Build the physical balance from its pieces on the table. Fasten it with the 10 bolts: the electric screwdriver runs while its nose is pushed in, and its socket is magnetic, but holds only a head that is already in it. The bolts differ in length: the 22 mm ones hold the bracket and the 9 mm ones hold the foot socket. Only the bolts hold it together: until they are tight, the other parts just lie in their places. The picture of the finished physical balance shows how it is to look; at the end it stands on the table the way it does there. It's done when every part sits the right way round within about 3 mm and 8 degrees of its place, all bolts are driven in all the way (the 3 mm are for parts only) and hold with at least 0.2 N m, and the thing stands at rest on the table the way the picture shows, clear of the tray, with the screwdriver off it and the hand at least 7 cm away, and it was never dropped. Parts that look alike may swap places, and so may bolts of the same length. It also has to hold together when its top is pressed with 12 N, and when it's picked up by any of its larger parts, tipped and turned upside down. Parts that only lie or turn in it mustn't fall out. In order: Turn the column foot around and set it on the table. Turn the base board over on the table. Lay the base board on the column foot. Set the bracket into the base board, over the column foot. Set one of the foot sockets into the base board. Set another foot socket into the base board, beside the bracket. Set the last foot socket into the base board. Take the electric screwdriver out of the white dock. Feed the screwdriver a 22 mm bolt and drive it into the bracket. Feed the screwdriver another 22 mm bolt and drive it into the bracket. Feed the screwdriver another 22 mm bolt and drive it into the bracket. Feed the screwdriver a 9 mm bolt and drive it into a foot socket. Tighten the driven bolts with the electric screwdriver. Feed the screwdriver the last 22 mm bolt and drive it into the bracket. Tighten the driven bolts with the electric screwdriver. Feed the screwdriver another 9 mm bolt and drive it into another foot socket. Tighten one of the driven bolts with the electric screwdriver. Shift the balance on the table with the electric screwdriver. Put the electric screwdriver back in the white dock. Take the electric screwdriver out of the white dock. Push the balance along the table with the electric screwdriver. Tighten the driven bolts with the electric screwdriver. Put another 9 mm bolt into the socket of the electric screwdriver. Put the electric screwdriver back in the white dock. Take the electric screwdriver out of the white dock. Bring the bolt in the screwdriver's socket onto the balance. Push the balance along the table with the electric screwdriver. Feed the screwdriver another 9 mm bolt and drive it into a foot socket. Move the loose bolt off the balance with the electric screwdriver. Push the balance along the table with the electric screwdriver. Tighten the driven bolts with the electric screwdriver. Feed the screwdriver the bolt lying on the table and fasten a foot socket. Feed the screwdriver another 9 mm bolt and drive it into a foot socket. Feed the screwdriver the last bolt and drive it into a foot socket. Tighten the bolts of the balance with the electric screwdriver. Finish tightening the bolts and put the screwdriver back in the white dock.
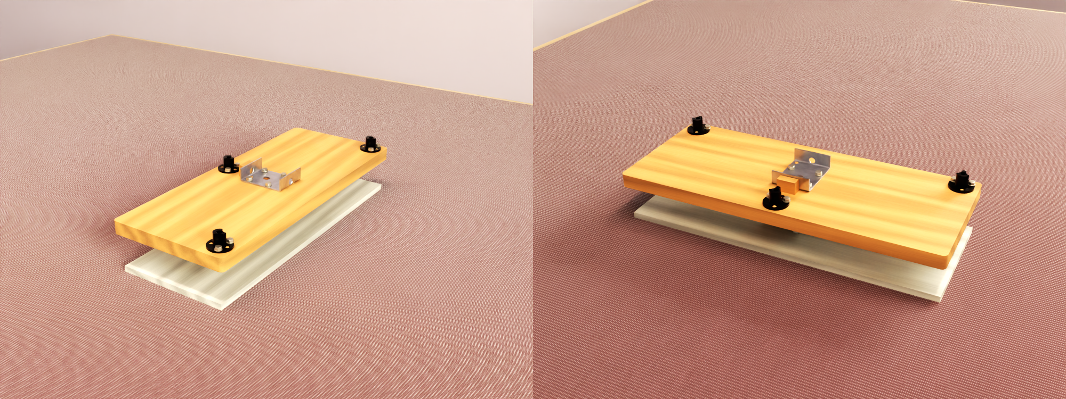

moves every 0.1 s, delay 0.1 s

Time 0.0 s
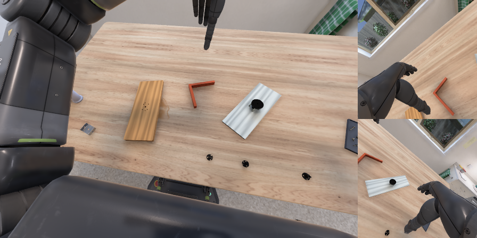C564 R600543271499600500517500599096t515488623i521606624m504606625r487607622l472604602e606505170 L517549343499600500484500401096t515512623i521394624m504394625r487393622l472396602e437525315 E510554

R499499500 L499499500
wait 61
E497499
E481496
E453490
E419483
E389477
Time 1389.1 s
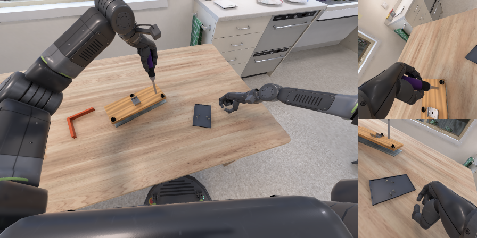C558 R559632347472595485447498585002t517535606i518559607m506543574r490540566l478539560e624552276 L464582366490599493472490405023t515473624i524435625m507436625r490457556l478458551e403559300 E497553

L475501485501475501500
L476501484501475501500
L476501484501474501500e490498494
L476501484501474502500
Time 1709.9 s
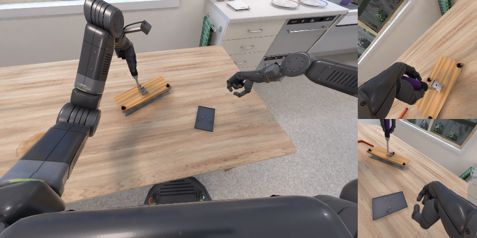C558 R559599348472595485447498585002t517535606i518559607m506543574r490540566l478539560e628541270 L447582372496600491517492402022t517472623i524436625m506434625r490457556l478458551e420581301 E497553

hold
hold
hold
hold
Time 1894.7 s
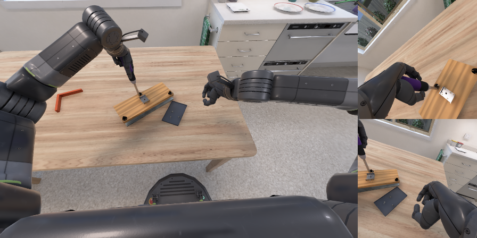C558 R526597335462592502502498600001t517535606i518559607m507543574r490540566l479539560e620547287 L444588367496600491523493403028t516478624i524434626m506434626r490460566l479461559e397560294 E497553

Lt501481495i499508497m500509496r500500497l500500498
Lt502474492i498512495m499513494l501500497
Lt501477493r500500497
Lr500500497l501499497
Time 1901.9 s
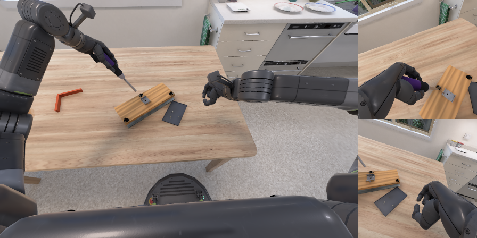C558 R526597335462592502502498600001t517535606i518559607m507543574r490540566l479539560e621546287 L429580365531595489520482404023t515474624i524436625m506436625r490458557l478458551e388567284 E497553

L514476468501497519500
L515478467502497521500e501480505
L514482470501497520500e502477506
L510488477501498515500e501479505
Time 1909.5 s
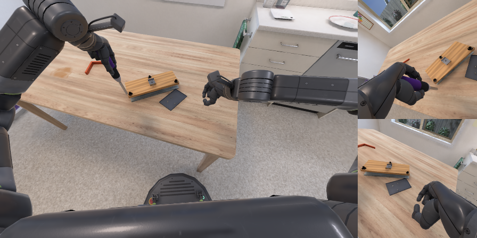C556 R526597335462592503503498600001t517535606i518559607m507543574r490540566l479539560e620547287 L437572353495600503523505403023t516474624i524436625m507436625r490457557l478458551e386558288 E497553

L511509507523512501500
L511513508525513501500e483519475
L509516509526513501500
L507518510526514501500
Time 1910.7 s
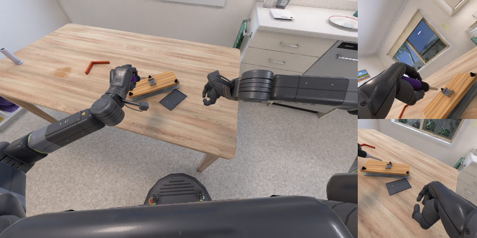C556 R526597336462592503503498600001t517535606i518559607m507543574r490540566l479539560e620547287 L454590357495564577497577436022t516474624i524436625m507436625r490457557l478458551e384589270 E497553

L529505473506486501500
L529506473506486501500
L529506474505485501500
L529507475505485501500
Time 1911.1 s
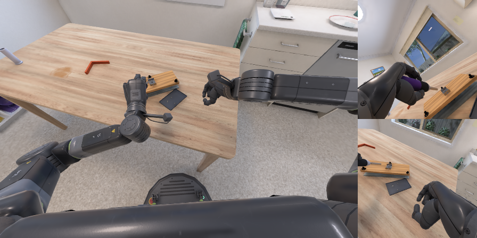C556 R526597335462592503503498600001t517535606i518559607m507543574r490540566l479539560e620547287 L465592346480557579508582443022t516474624i524436625m507436625r490457557l478458551e401604276 E497553

L529508477505486501500e553531504
L526511480505488501500e549531494
L521514484504490500500e541528485
L514517488503493500500e530523480
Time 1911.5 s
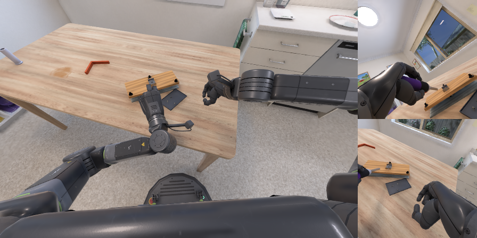C556 R526597335462592503503498600001t517535606i518559607m507543574r490540566l479539560e619547287 L474597338466552578517585450022t516474624i524436625m506436625r490457556l478458551e420616274 E497553

L509519492502495500500t501476492e520519478
L504518496e512516478
L501514498e506512481
L499510499
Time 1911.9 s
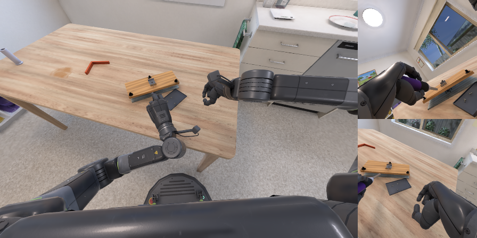C556 R526597336462592503503498600001t517535606i518559607m507543574r490540566l479539560e619547287 L477604336463551578519586453022t516474624i524436625m506436625r490457556l478458551e426623266 E497553

L498506499
hold
hold
hold
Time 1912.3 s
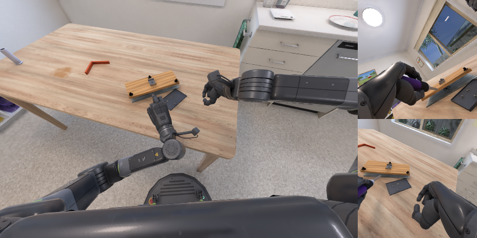C556 R526597336462592503503498600001t517535606i518559607m507543574r490540566l479539560e619547287 L477606336463551578519586453022t516474624i524436625m506436625r490457556l478458551e426623264 E497553

hold
hold
hold
hold
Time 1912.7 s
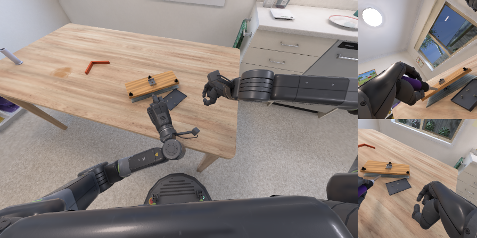C556 R526597336462592503503498600001t517535606i518559607m507543574r490540566l479539560e619547287 L477606336463551578519586453022t516474624i524436625m506436625r490457556l478458551e426623264 E497553

hold
hold
hold
hold
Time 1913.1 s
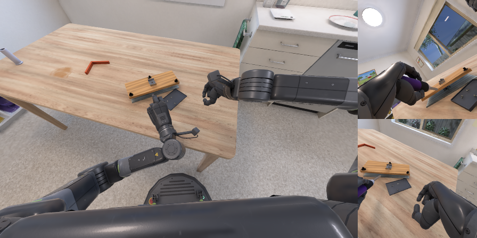C556 R526597336462592503503498600001t517535606i518559607m507543574r490540566l479539560e619547287 L477606336463551578519586453022t516474624i524436625m506436625r490457556l478458551e425623264 E497553

hold
hold
hold
hold
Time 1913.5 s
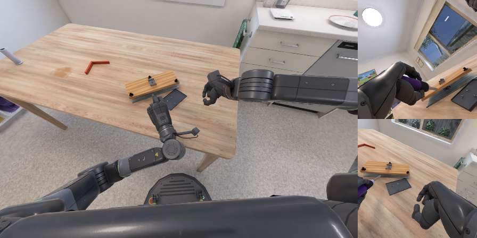C556 R526597336462592503503498600001t517535606i518559607m507543574r490540566l479539560e619547287 L477606336463551578519586453022t516474624i524436625m506436625r490457556l478458551e425623264 E497553

hold
hold
hold
hold
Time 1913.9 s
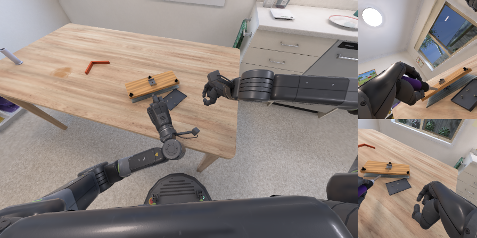C556 R526597336462592503503498600001t517535606i518559607m507543574r490540566l479539560e619547287 L477606336463551578519586453022t516474624i524436625m506436625r490457556l478458551e425623264 E497553

hold
hold
hold
hold
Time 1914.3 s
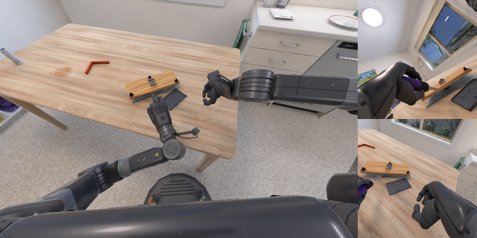C556 R526597336462592503503498600001t517535606i518559607m507543574r490540566l479539560e619547287 L477606336463551578519586453022t516474624i524436625m506436625r490457556l478458551e425623264 E497553

hold
hold
hold
hold
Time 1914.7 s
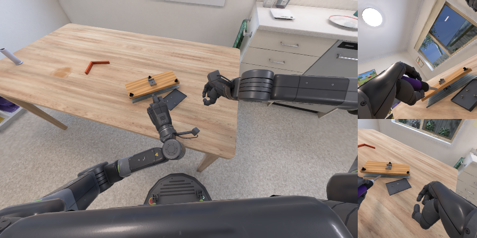C556 R526597336462592503503498600001t517535606i518559607m507543574r490540566l479539560e619547287 L477606336463551578519586453022t516474624i524436625m506436625r490457556l478458551e425623264 E497553

L500500501
L500502502500499500500
L500503503
L500503503500498500500
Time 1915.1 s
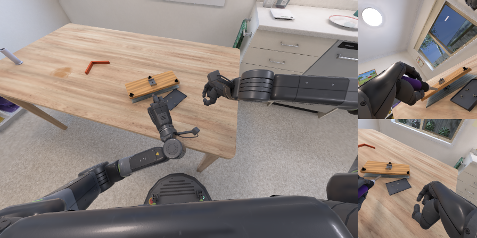C556 R526597336462592503503498600001t517535606i518559607m507543574r490540566l479539560e619547287 L477607337462551577519586453022t516474624i524436625m506436625r490457556l478458551e426623264 E497553

L501502503
L501502503500498500500
L500503504
L500503504501499500500
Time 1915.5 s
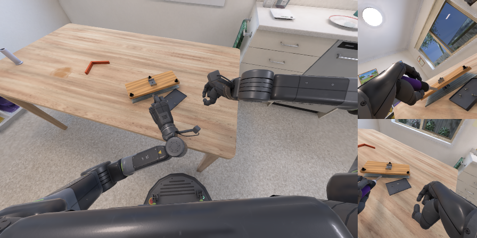C556 R526597336462592503503498600001t517535606i518559607m507543574r490540566l479539560e619547287 L477609338460551576520586453022t516474624i524436625m506436625r490457556l478458551e428623265 E497553

L500502504501499500500i498510497
L501502503500498500500
L500502503500498500500
L500503504
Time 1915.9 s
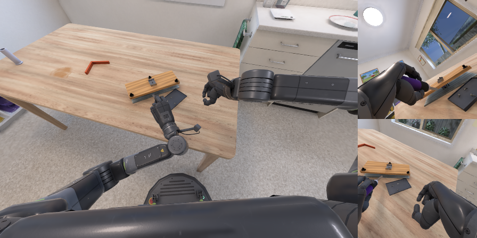C556 R526597336462592503503498600001t517535606i518559607m507543574r490540566l479539560e619547287 L478610340458551576521586454022t516474624i523436625m506436625r490457556l478458551e429623265 E497553

L500502504501499500500
L500502504500498500500
L499501504
L498500505
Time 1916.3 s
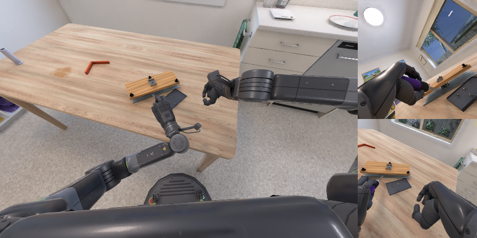C556 R526597336462592503503498600001t517535606i518559607m507543574r490540566l479539560e619547287 L478612342457550575522586454022t516474624i523436625m506436625r490457556l478458551e431623266 E497553

L497499505
L497499504
L497499504
L497498504
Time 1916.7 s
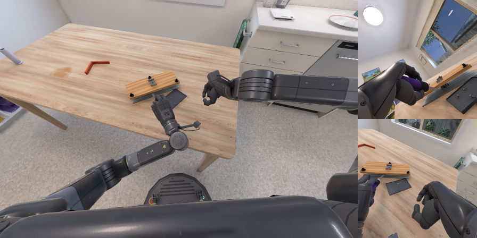C556 R526597336462592503503498600001t517535606i518559607m507543574r490540566l479539560e619547287 L477612345457550575522586454022t516474624i523436625m506436625r490457556l478458551e431623267 E497553

L497498505
L497499504
L496499504
L496499504
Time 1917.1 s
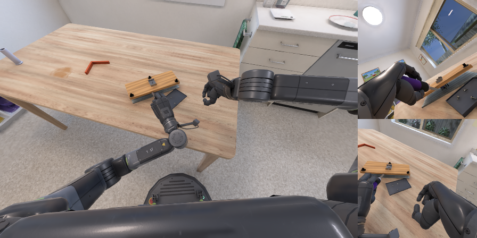C556 R526597336462592503503498600001t517535606i518559607m507543574r490540566l479539560e619547287 L476612347457550575522586454022t516474624i523436625m506436625r490457556l478458551e431623267 E497553

L497498505
L497498505
L496498506
L496499505501500500500
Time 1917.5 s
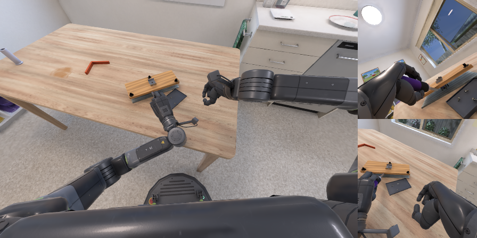C556 R526597336462592503503498600001t517535606i518559607m507543574r490540566l479539560e619547287 L475612349457551574522586454022t515475624i523437625m506437625r490457556l478458551e430622268 E497553

L496498505
L496498505
L496498506e497497505
L496499506
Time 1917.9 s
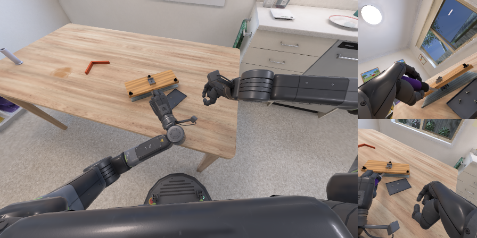C556 R526597336462592503503498600001t517535606i518559607m507543574r490540566l479539560e619547287 L474612351457551575522586454022t515475624i523437624m506437625r490457556l478458551e430622269 E497553

L496499506
L496499506
L495499505
L495499505
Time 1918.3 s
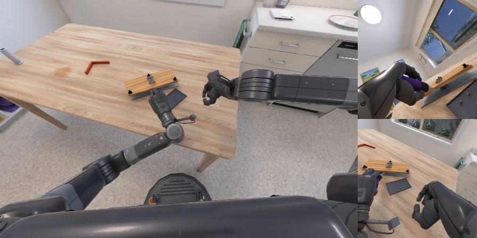C556 R526597336462592503503498600001t517535606i518559607m507543574r490540566l479539560e619547287 L473612353457551575522586454022t515475624i523437624m506437625r490457556l478458551e429621270 E497553

L495499505
L496498505
L496498505
L497498506
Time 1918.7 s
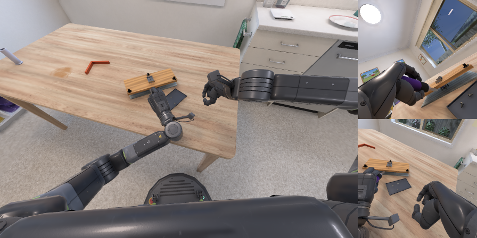C556 R526597336462592503503498600001t517535606i518559607m507543574r490540566l479539560e619547287 L472612355457551574522586454023t515475624i523437624m506437625r490457556l478458551e428620271 E497553

L497498506
L497498505i499508498
L496498505
L496499505
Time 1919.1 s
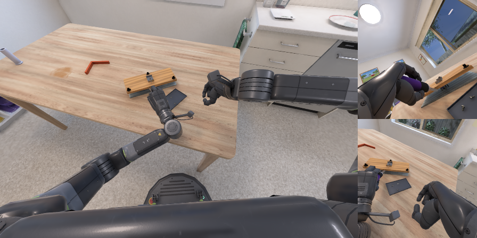C556 R526597336462592503503498600001t517535606i518559607m507543574r490540566l479539560e619547287 L471612357457551574522586454023t515475624i523437625m506437625r490457556l478458551e428620271 E497553

L496498505
L496498505
L495498505
L496499506
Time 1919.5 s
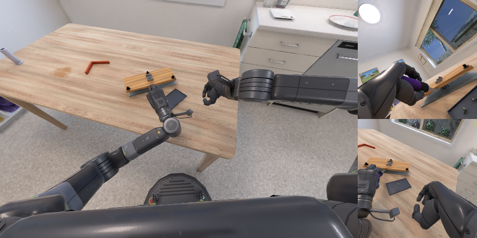C556 R526597336462592503503498600001t517535606i518559607m507543574r490540566l479539560e619547287 L470612360457551574522586454023t515475624i523437625m506437625r490457556l478458551e428619272 E497553

L496499506
L497499506m500508496
L496499505
L496499505
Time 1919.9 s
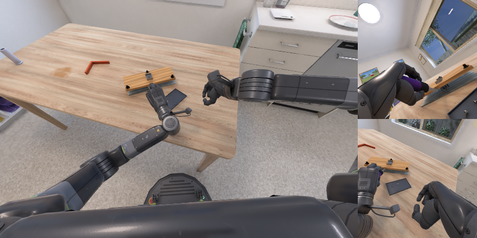C556 R526597336462592503503498600001t517535606i518559607m507543574r490540566l479539560e619547287 L469612362456551574522586454023t515475624i523437625m507437625r490457556l478458551e428619273 E497553

L496498505
L496498505e497496505
L496498505
L496499505m499508497
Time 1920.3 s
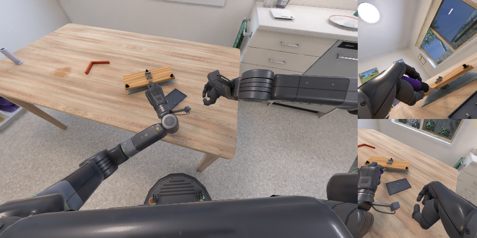C556 R526597336462592503503498600001t517535606i518559607m507543574r490540566l479539560e619547287 L468612364456551574522586454023t515475624i523437625m507437624r490457556l478458551e427618274 E497553

L497498505
L497498505
L497498505
L496498505
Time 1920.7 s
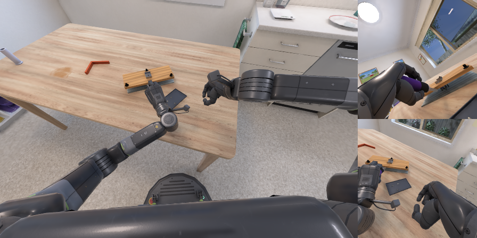C556 R526597335462592503503498600001t517535606i518559607m507543574r490540566l479539560e619547287 L467612366456551574522586454023t515475624i523437625m506437624r490457556l478458551e427617275 E497553

L496498505m500508497
L496499506
L496499506t503474492
L496499505
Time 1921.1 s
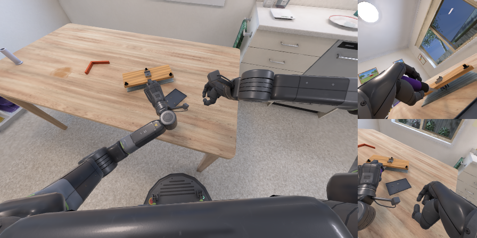C556 R526597336462592503503498600001t517535606i518559607m507543574r490540566l479539560e619547287 L466612369456551574522586454023t515475624i523438625m506437625r490457556l478458551e427617276 E497553

L496499505
L496499505
L497498505
L497498505i498508497
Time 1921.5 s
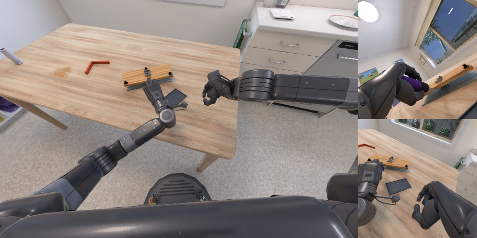C556 R526597336462592503503498600001t517535606i518559607m507543574r490540566l479539560e619547287 L465613371456551574522586454023t515475624i523438625m506437625r490457556l478458551e427616277 E497553

L497498505
L497498505
L497497505
L496497504
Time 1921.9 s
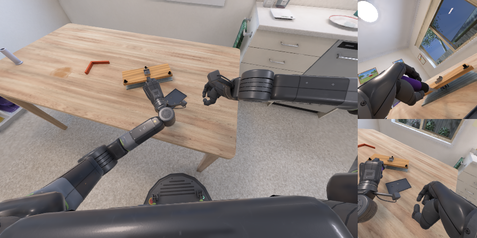C556 R526597336462592503503498600001t517535606i518559607m507543574r490540566l479539560e619547287 L464612373456551574522586454023t515475624i522438625m506437625r490457556l478458551e427615278 E497553

L496498504
L496499504
L496499505
L496499505
